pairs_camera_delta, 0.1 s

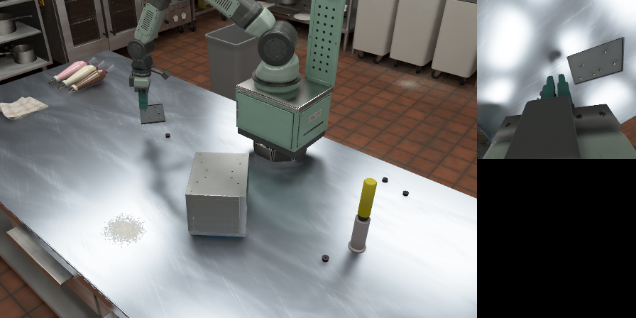R -354 -202 1688, -8 83 56, -7 -56 82, 10. Camera 892, 0 -82 -57

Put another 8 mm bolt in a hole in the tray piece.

position x=+6 y=-21 z=+46 rotation rx=+0.0 ry=-10.2 rz=-6.4
